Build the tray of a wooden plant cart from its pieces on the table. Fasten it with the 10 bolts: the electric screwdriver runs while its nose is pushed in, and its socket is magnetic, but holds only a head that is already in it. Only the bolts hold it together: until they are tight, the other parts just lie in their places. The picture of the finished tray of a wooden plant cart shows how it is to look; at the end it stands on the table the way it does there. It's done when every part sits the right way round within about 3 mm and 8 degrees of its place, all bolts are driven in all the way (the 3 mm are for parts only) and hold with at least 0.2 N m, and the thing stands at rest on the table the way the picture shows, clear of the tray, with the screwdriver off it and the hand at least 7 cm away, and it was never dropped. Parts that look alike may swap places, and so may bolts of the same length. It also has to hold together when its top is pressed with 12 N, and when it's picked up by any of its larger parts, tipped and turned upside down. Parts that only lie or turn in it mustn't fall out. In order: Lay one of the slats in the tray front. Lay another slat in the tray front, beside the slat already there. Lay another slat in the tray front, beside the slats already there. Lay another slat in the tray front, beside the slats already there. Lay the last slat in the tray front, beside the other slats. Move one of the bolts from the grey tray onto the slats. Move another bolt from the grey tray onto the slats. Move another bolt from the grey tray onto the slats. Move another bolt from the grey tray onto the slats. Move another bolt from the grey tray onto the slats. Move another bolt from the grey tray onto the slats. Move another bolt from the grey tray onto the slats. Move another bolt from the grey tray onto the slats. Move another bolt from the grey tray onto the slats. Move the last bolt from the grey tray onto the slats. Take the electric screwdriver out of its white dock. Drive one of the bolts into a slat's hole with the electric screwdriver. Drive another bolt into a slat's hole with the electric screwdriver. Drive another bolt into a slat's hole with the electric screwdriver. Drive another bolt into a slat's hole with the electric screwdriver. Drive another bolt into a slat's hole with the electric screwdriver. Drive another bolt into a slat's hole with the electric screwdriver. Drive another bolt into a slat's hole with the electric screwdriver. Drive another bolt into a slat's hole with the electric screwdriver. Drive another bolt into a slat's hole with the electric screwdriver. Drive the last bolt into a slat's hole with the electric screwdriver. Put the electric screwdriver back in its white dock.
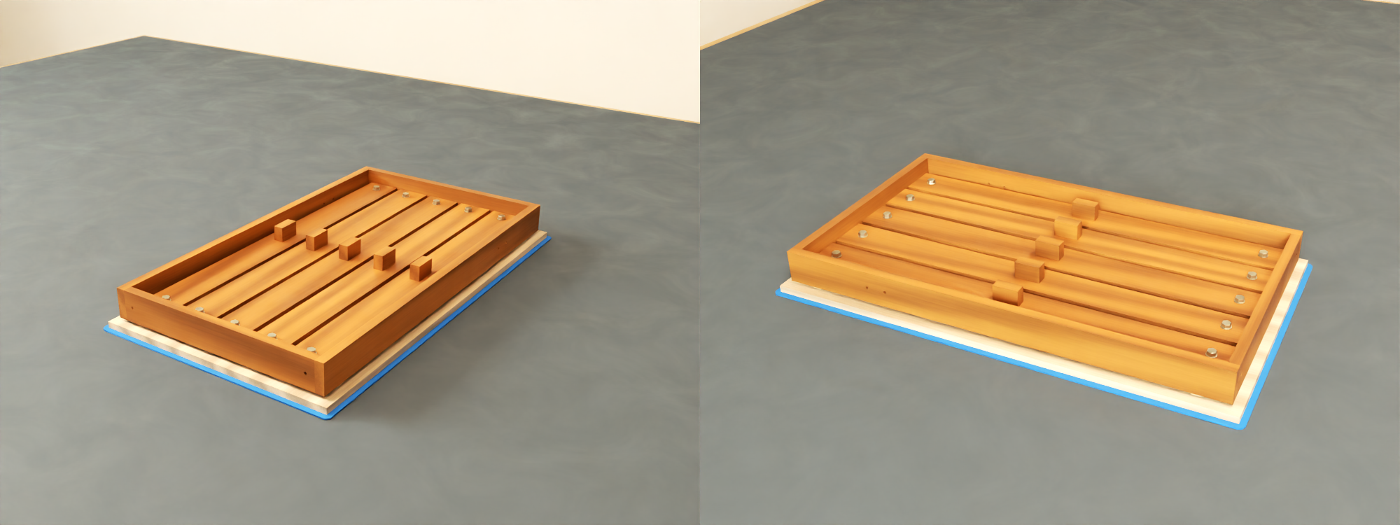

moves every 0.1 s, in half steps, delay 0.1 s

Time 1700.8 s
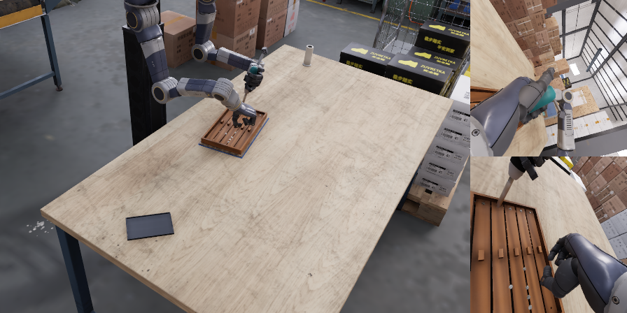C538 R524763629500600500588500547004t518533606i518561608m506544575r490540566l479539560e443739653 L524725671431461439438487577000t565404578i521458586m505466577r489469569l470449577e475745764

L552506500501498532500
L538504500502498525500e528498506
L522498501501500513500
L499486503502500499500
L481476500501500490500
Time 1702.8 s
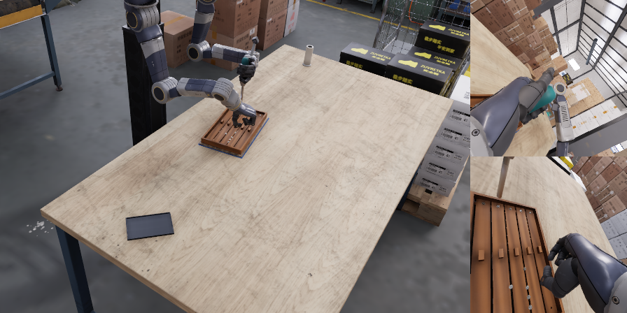C538 R524763629500600500588500547004t518533606i518561608m506544575r490540566l479539560e443739653 L513717672424477439437502577000t565403578i521458586m505466577r489469569l470449577e469745763

hold
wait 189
R497498499 L500498500
R490496488 L504496488
R480494472 L510494475
R468492457 L518494458
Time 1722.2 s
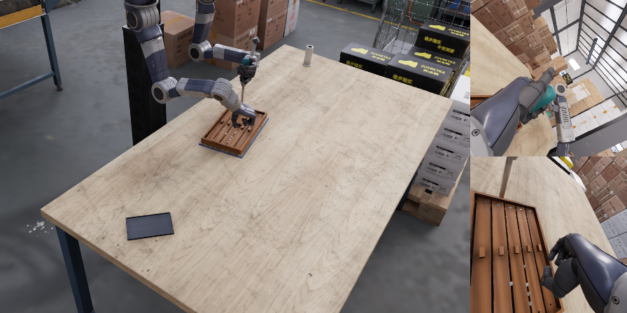C538 R523762627500600500588500547004t518533606i518561608m506544575r490540566l479539560e443738653 L514717670424477439437502577000t565403578i521458586m505466577r489469569l470449577e471745764

R456490442 L522492441
R448492429 L516492428
R443494420 L507492422
R440496420 L496494419
R440498420 L485496420
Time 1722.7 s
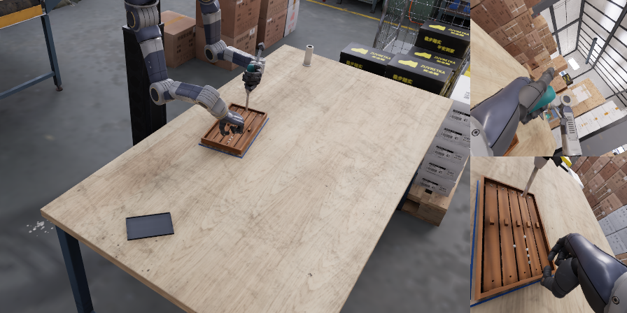C538 R510761609500600500588500547004t518533606i518561608m506544575r490540566l479539560e441737647 L518715651424477439437502578000t565403578i521458586m505466577r489469569l470449577e491744763

R440500420 L472498426
R442504423 L461502430e531490471
R446508433 L452506436502496499500
R454508442 L445508443
R465506456 L442508456
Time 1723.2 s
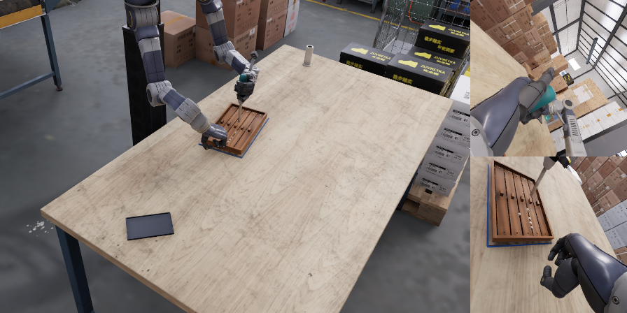C538 R494762588500600500588500547004t518533606i518561608m506544575r490540566l479539560e439733637 L509717631424477439437502577000t565403578i521458586m505466577r489469569l470449577e501741755

R477502472 L444508467
R490500488 L456506478
L469504489
L485502498
hold
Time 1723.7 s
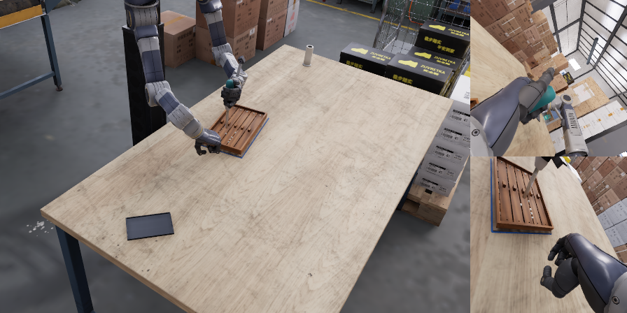C538 R490763582500600500588500547004t518533606i518561608m506544575r490540566l479539560e438731633 L497719624425477438436502577000t565403578i521458586m505466577r489469569l470449577e499741750

hold
hold
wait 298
L500504500
L500514500500500500500
L500518500
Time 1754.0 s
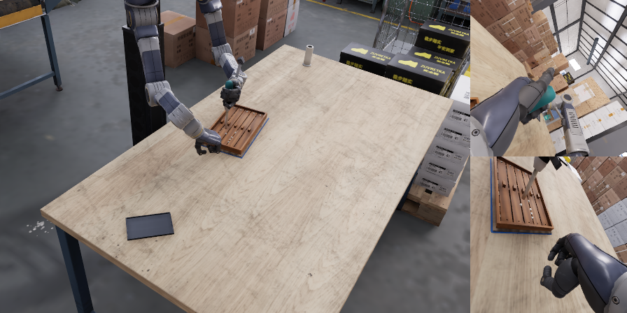C538 R490763582500600500588500547004t518533606i518561608m506544575r490540566l479539560e438731633 L497720624425477438436502577000t565403578i521458586m505466577r489469569l470449577e499742750

L503518501
L501512502
hold
hold
hold
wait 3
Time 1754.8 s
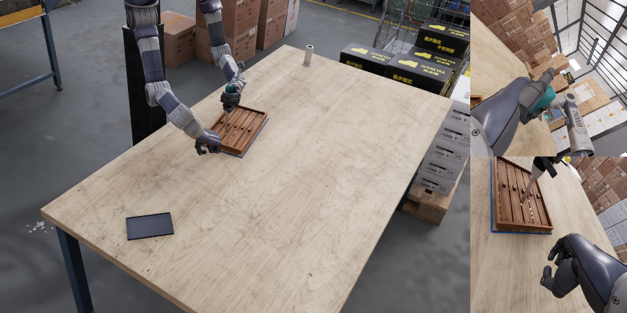C538 R490763582500600500588500547004t518533606i518561608m506544575r490540566l479539560e438731633 L497723623425477438436502577000t565403578i521458586m505466577r489469569l470449577e498742750

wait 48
L499500503
L499504503
L499504503
L498502501
hold
hold
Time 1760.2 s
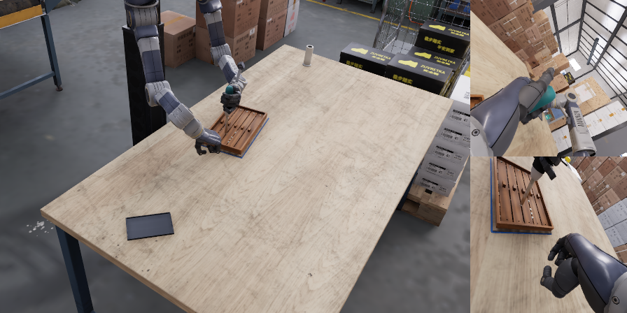C538 R490763582500600500588500547004t518533606i518561608m506544575r490540566l479539560e438731633 L497725623425477438436502577000t565403578i521458586m505466577r489469569l470449577e498742749

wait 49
L500496504
hold
hold
L498500504
hold
hold
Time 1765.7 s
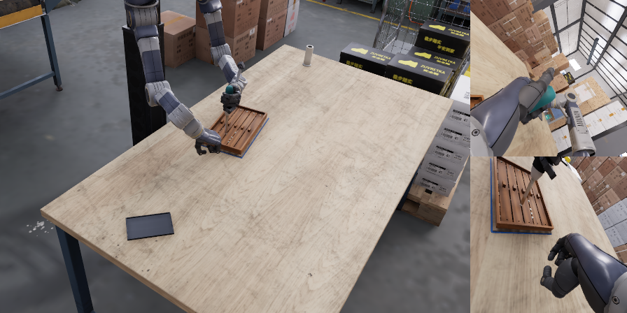C538 R490763582500600500588500547004t518533606i518561608m506544575r490540566l479539560e438731633 L497725623425477438436502577000t565403578i521458586m505466577r489469569l470449577e497742750

hold
hold
hold
L499498503
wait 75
L499500503
hold
L498500501
L498500501
L497502502
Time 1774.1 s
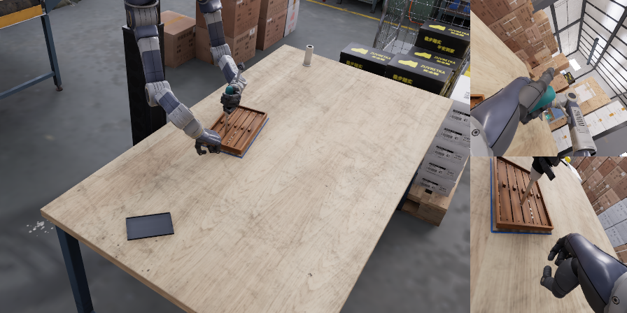C538 R490763582500600500588500547004t518533606i518561608m506544575r490540566l479539560e438731633 L497725623425477438436502577000t565403578i521458586m505466577r489469569l470449577e497742750

L497502502
L498504501
L498504501
hold
hold
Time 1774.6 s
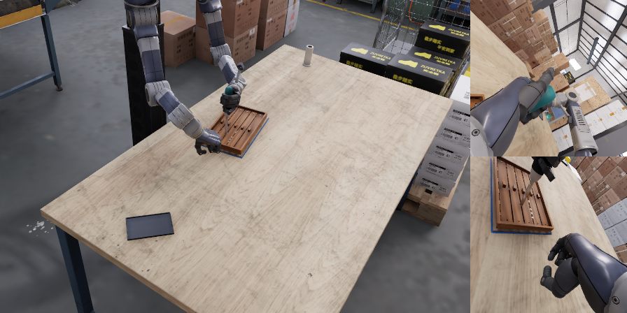C538 R490763582500600500588500547004t518533606i518561608m506544575r490540566l479539560e438731633 L497726623425478438436502577000t565403578i521458586m505466577r489469569l470449577e497742749

hold
L499504503
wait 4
L499504503
hold
hold
hold
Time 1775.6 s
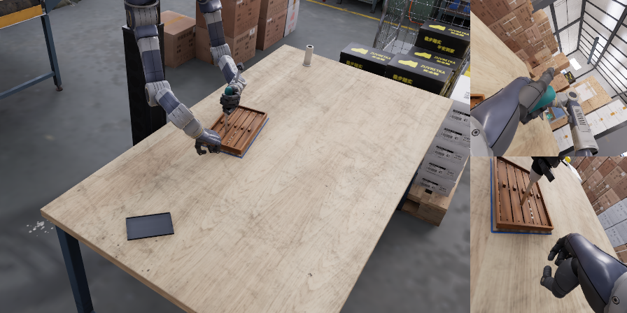C538 R490763582500600500588500547004t518533606i518561608m506544575r490540566l479539560e438731633 L497726623425478438436502577000t565403578i521458586m505466577r489469569l470449577e497742749

hold
L499504503
hold
hold
hold
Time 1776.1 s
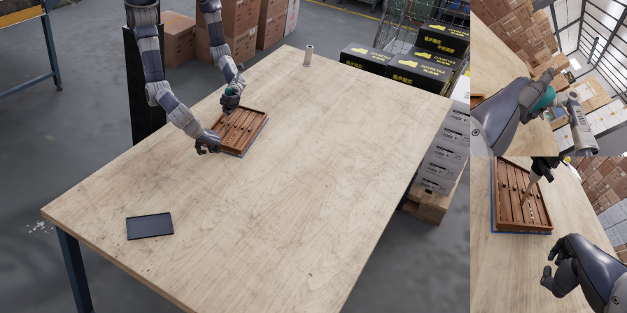C538 R490763582500600500588500547004t518533606i518561608m506544575r490540566l479539560e438731633 L497726623425478438436502577000t565403578i521458586m505466577r489469569l470449577e497742749

hold
L500500504
L502498503
L502498503
L502498506
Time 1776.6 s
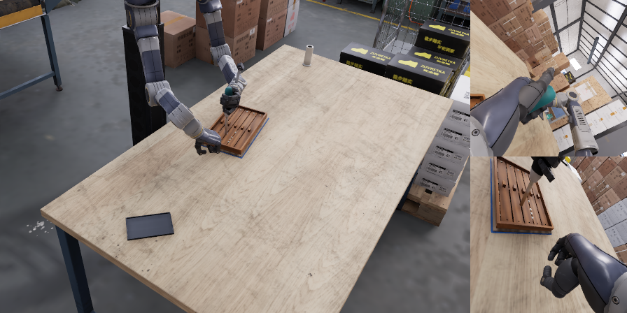C538 R490763582500600500588500547004t518533606i518561608m506544575r490540566l479539560e438731633 L497726623425478438436502577000t565403578i521458586m505466577r489469569l470449577e497742749

L502496506
hold
L499498503
hold
hold
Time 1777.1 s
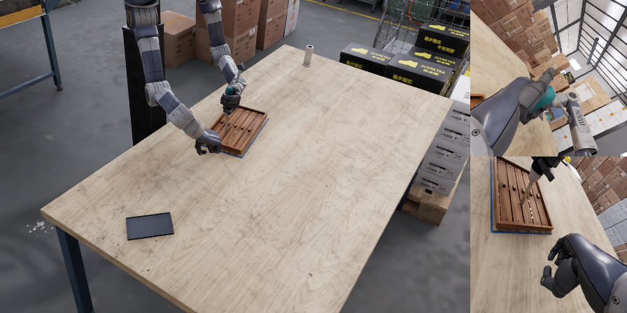C538 R490763582500600500588500547004t518533606i518561608m506544575r490540566l479539560e438731633 L497726623425477438436502577000t565403578i521458586m505466576r489469569l470449577e497742749

hold
hold
hold
hold
hold
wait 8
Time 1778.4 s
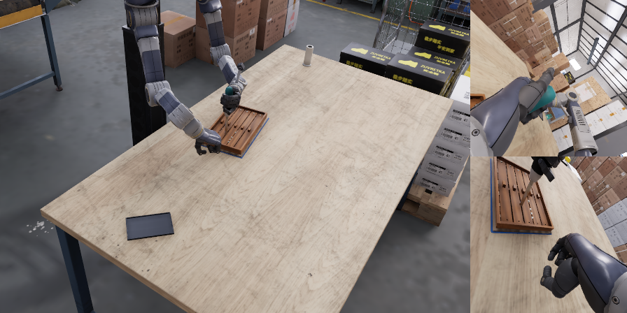C538 R490763582500600500588500547004t518533606i518561608m506544575r490540566l479539560e438731633 L497726623425477438436502577000t565403578i521458586m505466576r489469569l470449577e497742749

hold
hold
hold
hold
hold
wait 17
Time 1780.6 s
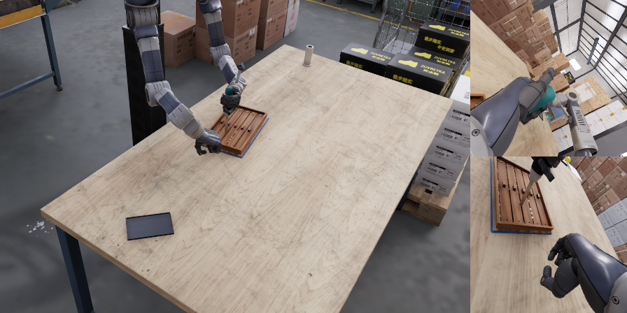C538 R490763582500600500588500547004t518533606i518561608m506544575r490540566l479539560e438731633 L497726623425477438436502577000t565403578i521458586m505466576r489469569l470449577e497742749

hold
hold
hold
hold
hold
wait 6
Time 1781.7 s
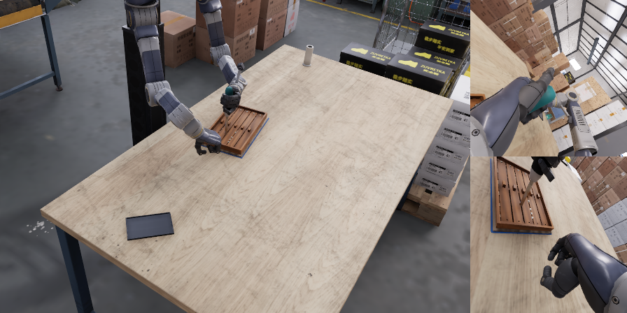C538 R490763582500600500588500547004t518533606i518561608m506544575r490540566l479539560e438731633 L497726623425477438436502577000t565403578i521458586m505466576r489469569l470449577e497742749

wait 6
L499494503
L499490503
L500482504
L499478503e513496501
L494476499
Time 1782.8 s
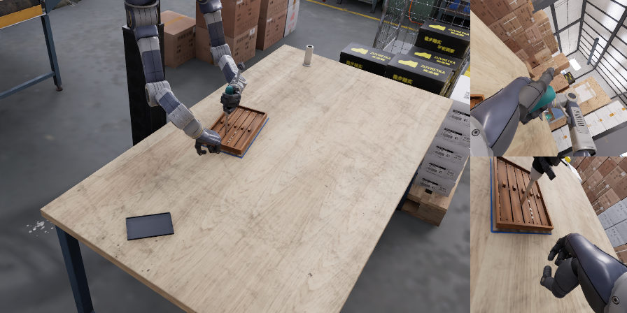C538 R490763582500600500588500547004t518533606i518561608m506544575r490540566l479539560e438731633 L497724623425477438436502577000t565403578i521458586m505466576r489470569l470449577e497742750

L492478491r500500497
L480484475
L470492460
L465496456r500500497
L466498458
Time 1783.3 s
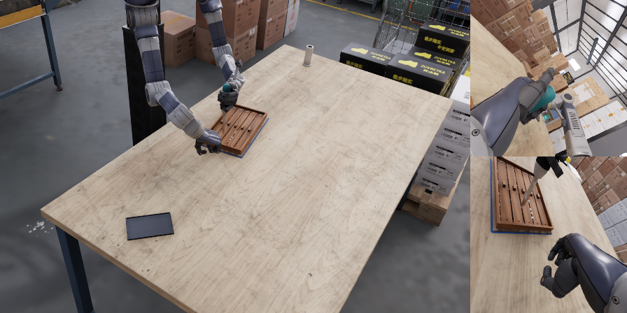C538 R490763582500600500588500547004t518533606i518561608m506544575r490540566l479539560e438731633 L493720618425477438436502577000t565403578i521458586m505466576r489470569l470450577e500740745

L472500468i501501494
L481500481r500500496
L490500492
Lm500499494
hold
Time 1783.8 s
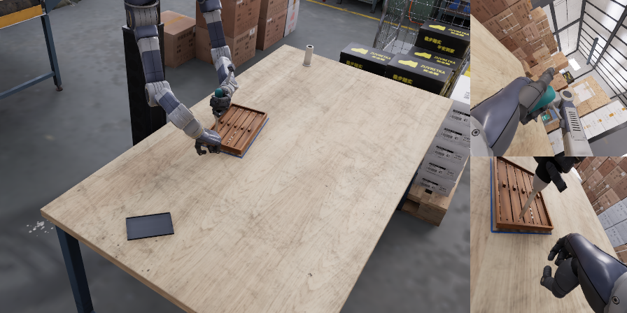C538 R490763582500600500588500547004t518533606i518561608m506544575r490540566l479539560e438731633 L487721609425477438436502577000t565403578i521459586m505467576r489470568l470450577e498739738

hold
hold
hold
Li500500494
hold
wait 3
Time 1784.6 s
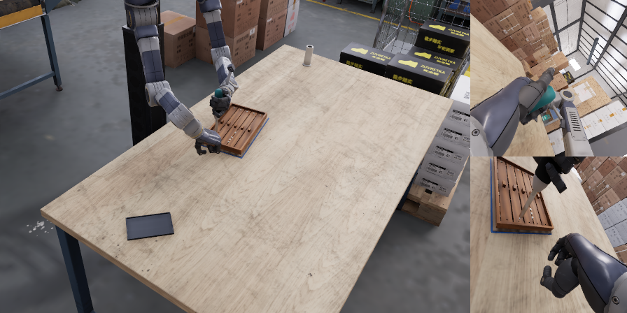C538 R490763582500600500588500547004t518533606i518561608m506544575r490540566l479539560e438731633 L487721609425477438436502577000t565403578i521459586m505467576r489470568l470450577e498739738

hold
hold
hold
hold
hold
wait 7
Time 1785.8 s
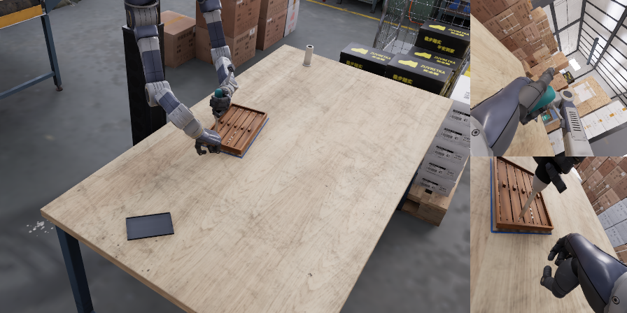C538 R490763582500600500588500547004t518533606i518561608m506544575r490540566l479539560e438731633 L487721609425477438436502577000t564403578i521459586m505467576r489470568l470450577e498739738

hold
hold
hold
hold
hold
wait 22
